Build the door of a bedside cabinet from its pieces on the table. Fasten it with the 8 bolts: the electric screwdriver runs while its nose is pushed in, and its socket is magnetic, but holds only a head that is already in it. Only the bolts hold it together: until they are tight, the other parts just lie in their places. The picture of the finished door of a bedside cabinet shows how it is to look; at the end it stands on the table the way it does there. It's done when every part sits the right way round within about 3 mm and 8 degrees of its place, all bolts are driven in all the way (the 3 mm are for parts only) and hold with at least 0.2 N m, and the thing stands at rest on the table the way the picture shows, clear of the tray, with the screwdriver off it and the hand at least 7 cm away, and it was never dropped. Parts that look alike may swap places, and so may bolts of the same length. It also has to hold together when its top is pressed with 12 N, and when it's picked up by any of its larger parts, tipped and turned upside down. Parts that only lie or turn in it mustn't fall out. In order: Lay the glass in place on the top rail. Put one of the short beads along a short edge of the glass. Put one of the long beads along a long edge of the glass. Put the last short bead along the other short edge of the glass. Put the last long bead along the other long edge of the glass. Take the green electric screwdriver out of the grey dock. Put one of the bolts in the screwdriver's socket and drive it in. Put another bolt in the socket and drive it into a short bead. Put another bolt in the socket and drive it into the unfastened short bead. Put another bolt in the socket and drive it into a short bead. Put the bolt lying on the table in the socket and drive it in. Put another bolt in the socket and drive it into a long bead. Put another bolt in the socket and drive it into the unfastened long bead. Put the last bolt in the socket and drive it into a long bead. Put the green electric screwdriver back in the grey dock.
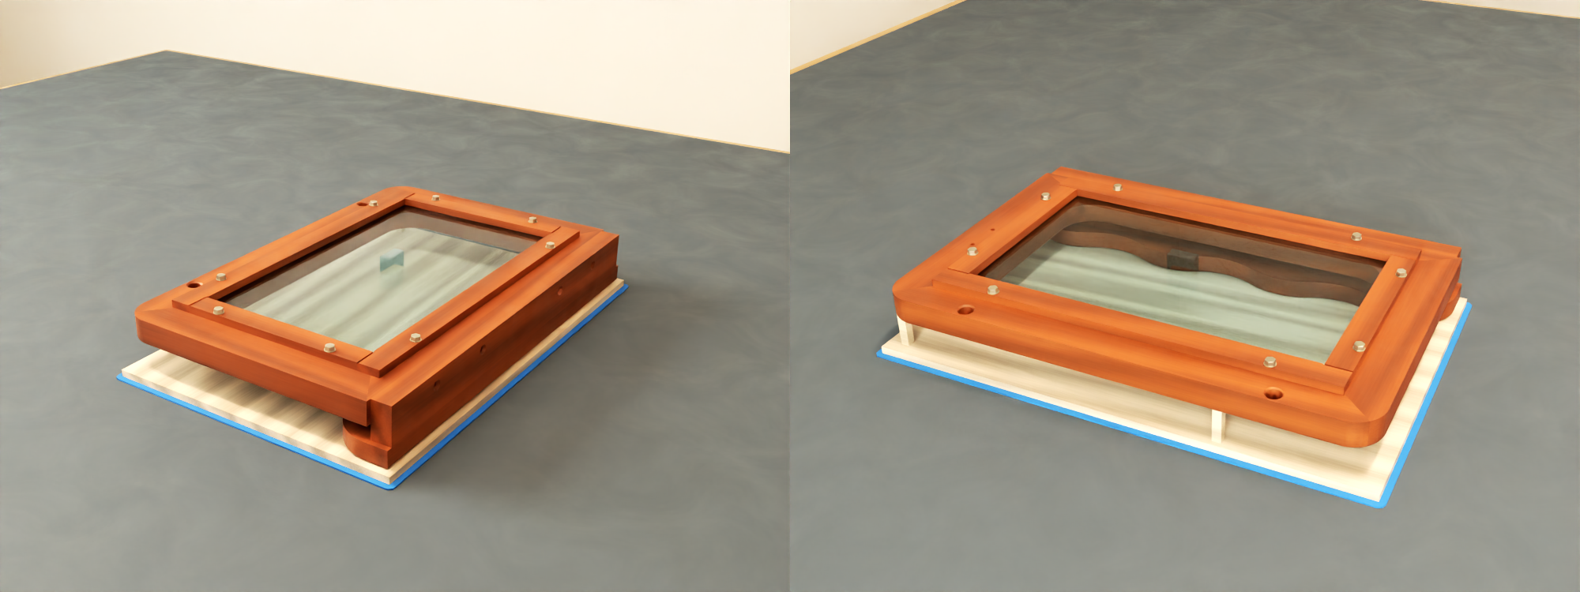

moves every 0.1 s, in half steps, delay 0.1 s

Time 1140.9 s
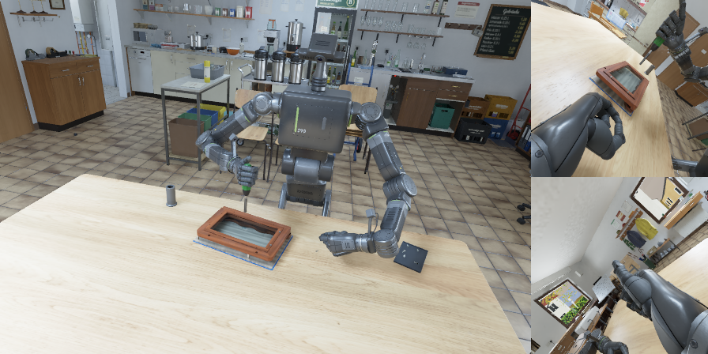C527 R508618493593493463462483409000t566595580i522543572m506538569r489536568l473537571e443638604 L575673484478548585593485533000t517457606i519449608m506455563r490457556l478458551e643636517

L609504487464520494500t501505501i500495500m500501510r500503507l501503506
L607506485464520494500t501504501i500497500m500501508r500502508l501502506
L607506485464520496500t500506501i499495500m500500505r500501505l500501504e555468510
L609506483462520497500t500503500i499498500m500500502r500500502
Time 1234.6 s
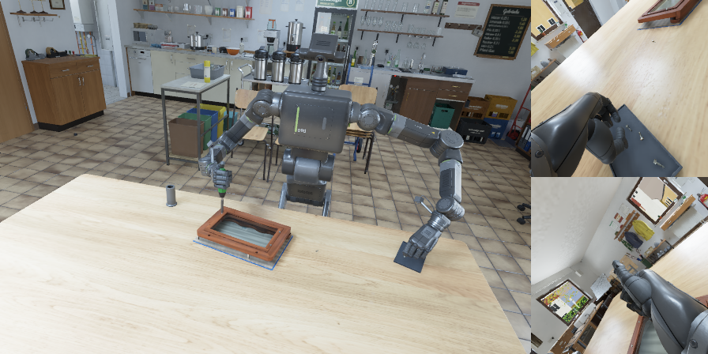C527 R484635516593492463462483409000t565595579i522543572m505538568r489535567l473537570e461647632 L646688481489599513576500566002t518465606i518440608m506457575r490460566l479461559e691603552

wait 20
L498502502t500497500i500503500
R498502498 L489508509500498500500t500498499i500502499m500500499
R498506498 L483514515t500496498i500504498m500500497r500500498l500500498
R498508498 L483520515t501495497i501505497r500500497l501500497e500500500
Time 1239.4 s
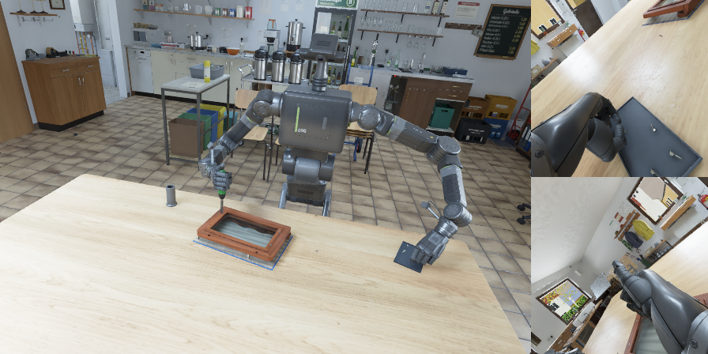C527 R484637516593493463463482409000t565595579i522543572m505538568r489535567l473537570e462648631 L652689475487598513575501566000t518464606i518441608m506457571r490458562l479460557e689608550

L517490491502500504500t500502500m500499503r500500502l500500502
L506494494502500502500m500500502r500500502l501501502
Lr500500502l501500502
Lm500500501l500500502
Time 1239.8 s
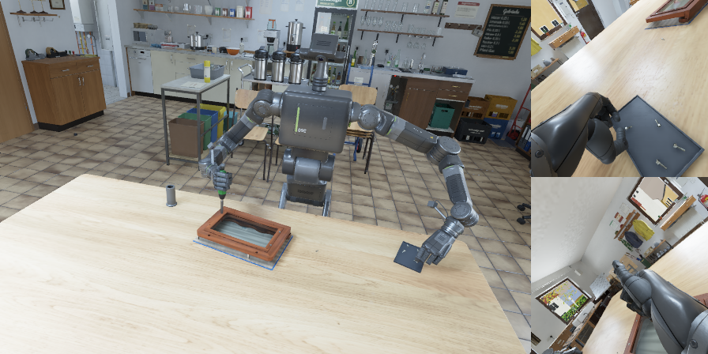C527 R484637516593493463463482409000t565595579i522543572m505537568r489535567l473537570e462648631 L654688474485598514575502566004t517467606i518439608m506457574r490459564l479461559e689609550

Lr500501501
Lr500501501
hold
hold
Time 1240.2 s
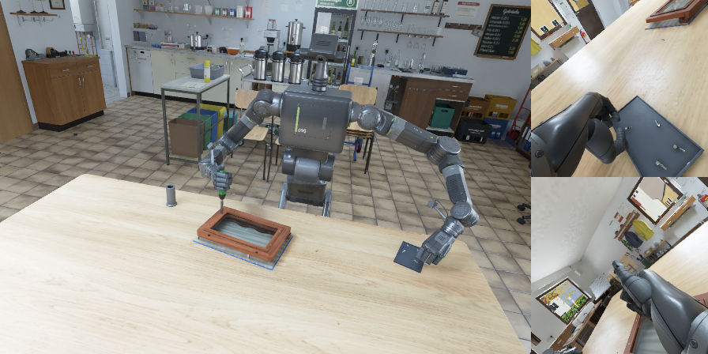C527 R484637516593493463463482409000t565595579i522543572m505537568r489535567l473537570e462648631 L654688474485598514575502566004t518467606i518439608m506457574r490459565l478461560e689609550

Lr500500501
hold
hold
Ri500500496m500502495r500502495l500500497
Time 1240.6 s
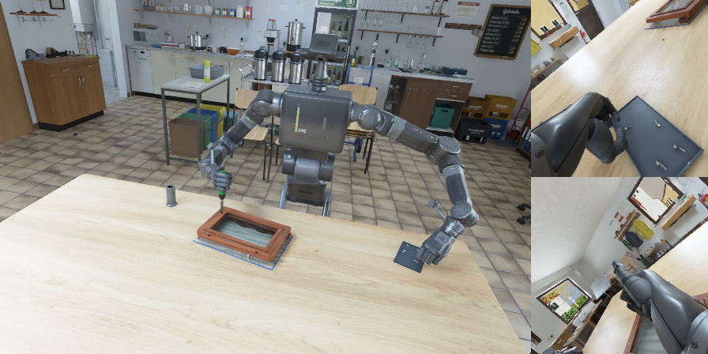C527 R484638516593493464463482409000t565595579i522543572m505537568r489535567l473537570e462648631 L654688474485598514575502566004t518467606i518439608m506457574r490459566l478461560e689609550

hold
hold
L498500498
Rl499500497
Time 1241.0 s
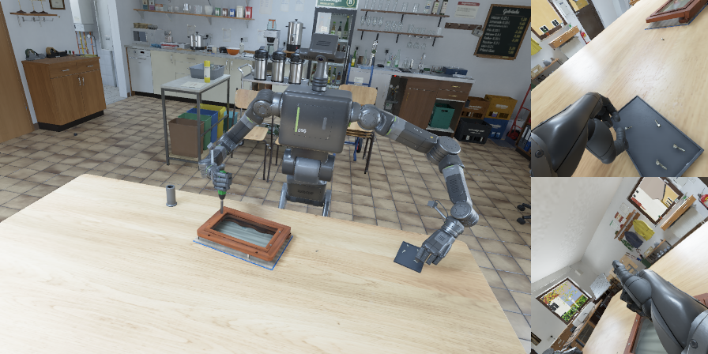C527 R484638516593493463463482409000t565595579i522542571m506537567r489535567l473536570e462648631 L654688474485598514575502566004t518467606i518439608m506457574r490459566l478461560e689609550

hold
hold
hold
hold
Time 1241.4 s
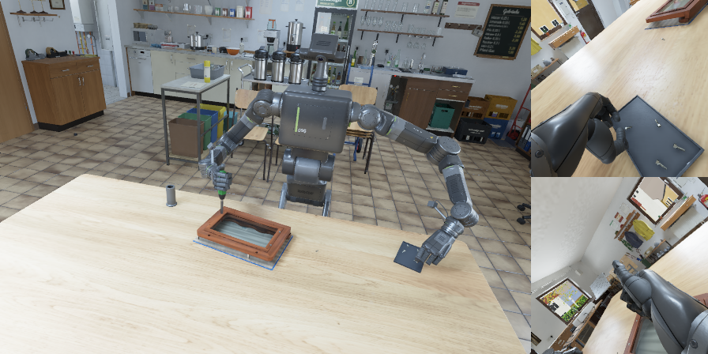C527 R484638516593493463463482409000t565595579i522542571m506537567r489535567l472536569e462648631 L654688474485598514575502566004t518467606i518439608m506457574r490459566l478461560e689609550

hold
hold
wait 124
L490498499
L474498500500498500500
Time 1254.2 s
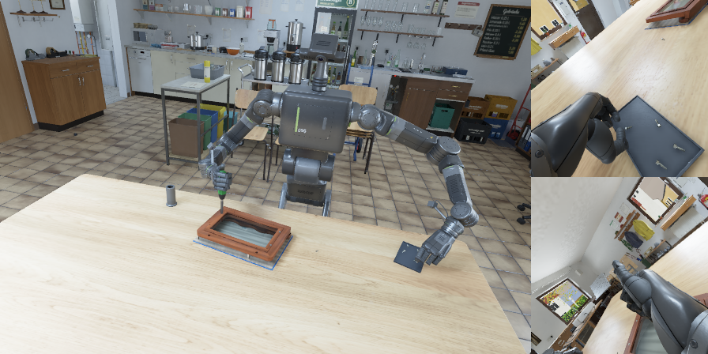C527 R484638516593493463463482409000t565595579i522542571m506537567r489535567l472536569e462648631 L654688474485598514575502566004t518467606i518439608m506457574r490459566l478461560e689609550

L452496505500496498500
L431494507500494498500
L413492508500492498500
L397492509500492500500
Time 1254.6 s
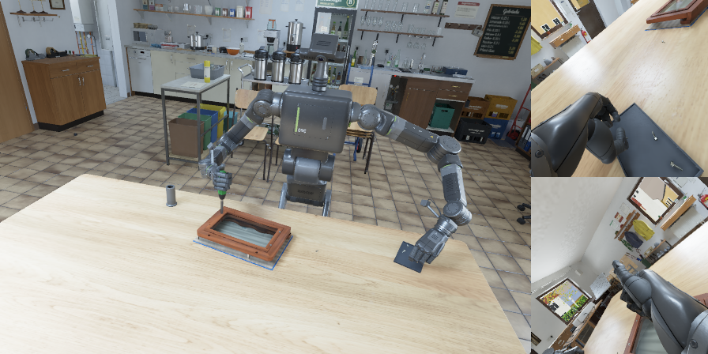C527 R484638516593493463463482409000t565595579i522542571m506537567r489535567l472536569e462648631 L645688475486598514573501568004t518467606i518439608m506457574r490459566l478461560e689608550

L387492508500492500500
L385494508500490500500
L387494506500490498500
L389494506500490498500
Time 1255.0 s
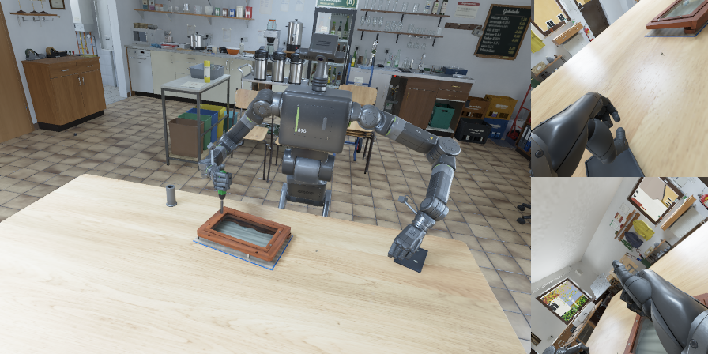C527 R484638516593493463463482409000t565595579i522542571m506537567r489535567l472536569e462648631 L625687477486598513569501573004t518467606i518439608m506457574r490459566l478461560e687611547

L391492507498490498500
L389494508498490500500
L387494508500490500500
L387496508500490498500
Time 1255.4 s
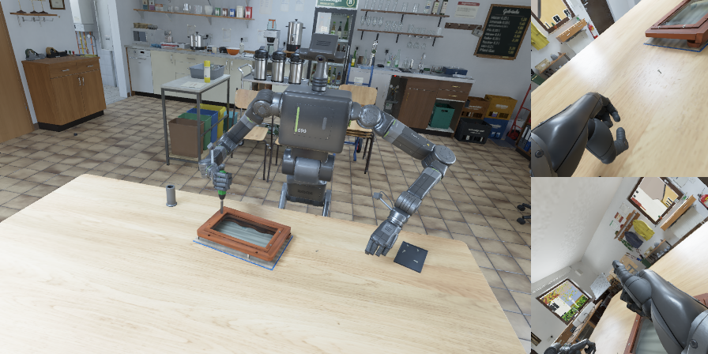C527 R484637516593493463463482409000t565595579i522542571m506537567r489535567l472536569e462648631 L601685479486598511564500577004t518467606i518439608m506457574r490459566l478461560e680622543

L389496508500492498500
L387496510500492498500e432566469
L391494507500490498500
L399496505500492498500
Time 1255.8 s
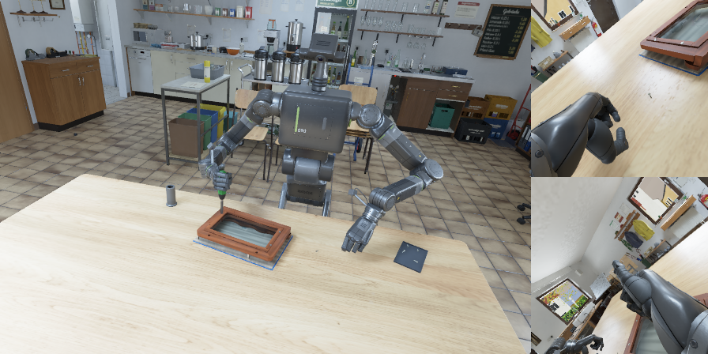C527 R484637516593493463463482409000t565595579i522542571m506537567r489535567l472536569e462648631 L582685481486598511560500580004t518467606i518439608m506457574r490459566l478461560e668634537

L412502504500492498500
L428512503
L448518502500496500500i500501499
L470524502t500497498i500504498m500500498r500500498l501500498
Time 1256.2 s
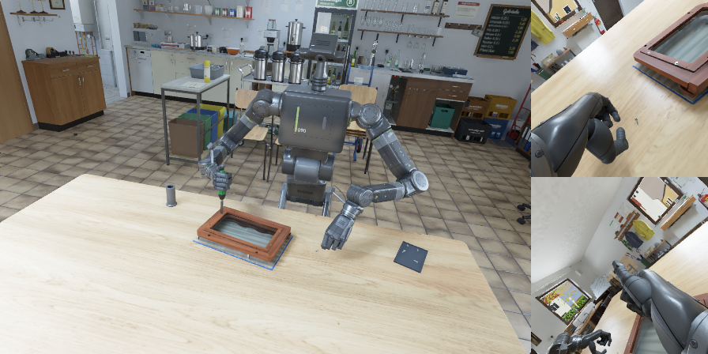C527 R484637516593492463463482409000t565595579i522542571m506537567r489535567l472536569e462648631 L566686482487599510556499583004t518467606i518439608m506457574r490459566l478461560e656643534

L488522501t501494497i501506497m500500497r500500497l501500497
L498514500i501505498m500500497r500500497
Lt500502501i500498501m500500502r500500501l500500501
Li499496502m500500502
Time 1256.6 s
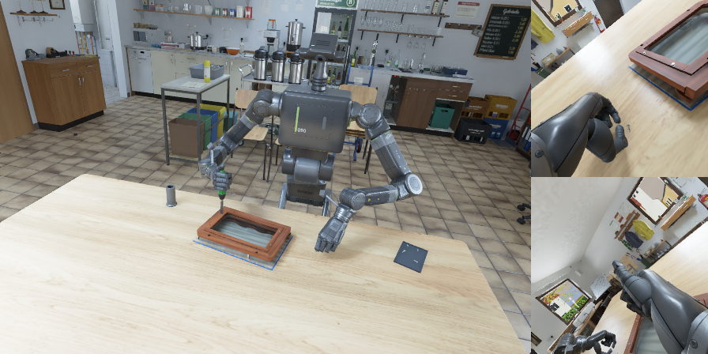C527 R484637516593492463463482409000t565595579i522542571m506537567r489535567l472536569e462648631 L564689482486599510555499583000t518461604i519444605m506457571r490460563l479461557e654645534

Lm500500502
Lm500499501r500500501
hold
Lm500500501
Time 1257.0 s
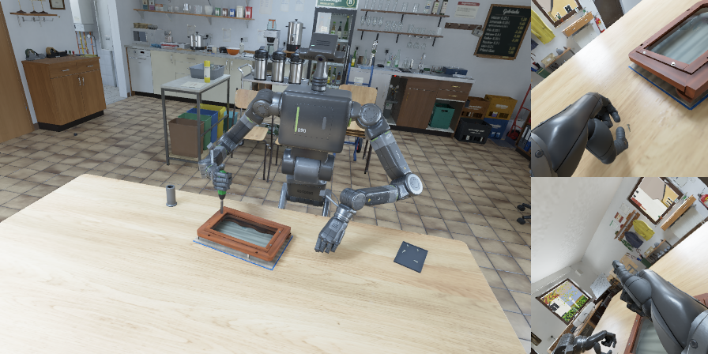C527 R484637516593492463463482409000t565595579i522542571m506537567r489535567l472536569e462648631 L564689482486599510555499583003t518466606i518440607m506457574r490460566l479461559e654644534

hold
hold
hold
hold
hold
hold
hold
hold
L498500498
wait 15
L500500498
hold
hold
hold
hold
hold
hold
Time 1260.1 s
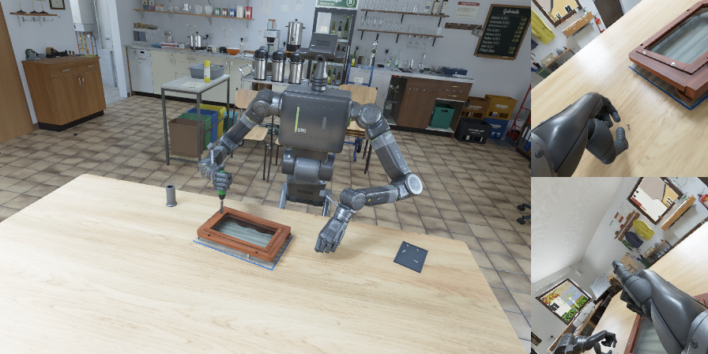C527 R484637516593492463463482409000t565595579i522542571m506537567r489535567l472536569e462648631 L564689482486599510555499583003t518466606i518440607m506457574r490460566l479461559e654645534

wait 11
L500504498
L500510498t500497499i500502499m500500499r500500499l500500499
L498518496t500495498i501504498m500500497r500500497l500500497
L498520496498500500500t500494498i501505498l501500497
L496518498i501504498m500500497r500500497
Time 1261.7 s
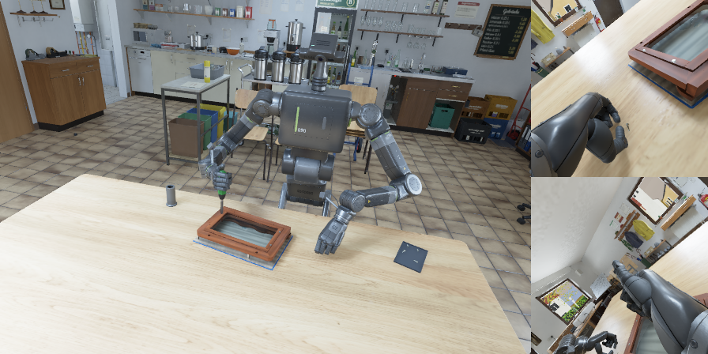C527 R484637516593492463463482409000t565595579i522542571m506537567r489535567l472536569e462648631 L564692482487599510555499583000t518462604i519443606m507457572r490460563l479461557e654645535

L498514498i500503499m500500497r500500497l501499498
L498510498t500498500m500500497l500500498
L500506498i500502500m500500497r500500497l500500498
L498502502t500497499i500503500m500500497r500500497l500500498
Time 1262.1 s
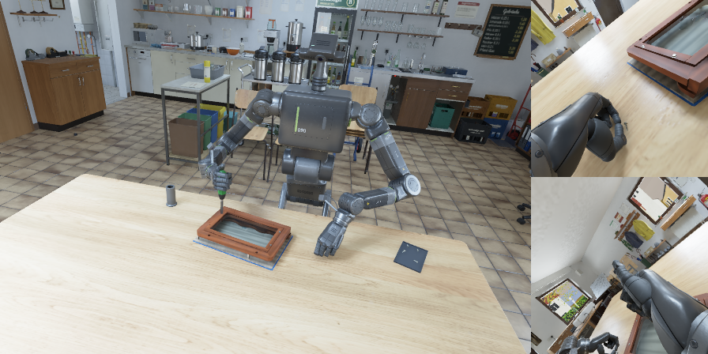C527 R484637516593492463463482409000t565595579i522542571m506537567r489535567l472536569e462648631 L564694482487599509555500583000t518459604i519446605m507457568r490460560l479461555e653646536

L492500505m500500497l500499498
L485500507t500497499i500503500m500500497r500499497l500499498
L481500509t501496499m500500497l500499498
L481500509i501503499m500499498
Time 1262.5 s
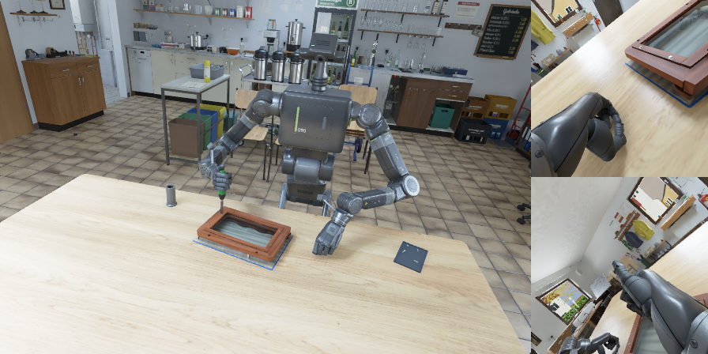C527 R484637516593492463463482409000t565595579i522542571m506537567r489535567l472536569e462648631 L561694484486599509555500583000t518459605i519447606m507457564r490459557l479459552e652647536

L481500511i501504498m500499498r499499499l500499499
L481502511i501503499m500499499
L485502509t500497499i500503499m500499500r499498500
L489502507
